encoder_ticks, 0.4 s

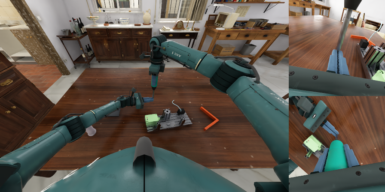R joints 87 10 -81 57 -97 96 -26, 580 -62 230, 0 0 -100, 95 -31 0, 36. L joints 48 14 -69 48 -27 42 -111, 577 -52 74, 26 -95 -16, -97 -26 0, 2. Torso joints 406. Base. Head 0 45. Camera 111 0 576, 71 0 -71, 0 -100 0
3040,2161,1132,2692,944,3140,1752,36,2597,2207,1257,2594,1744,2523,789,2,406,0,0,2048,2048,2561

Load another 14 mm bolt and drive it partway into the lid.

3041,2165,1130,2696,949,3136,1635,0,2597,2207,1258,2595,1745,2523,789,0,406,0,0,2048,2048,2561
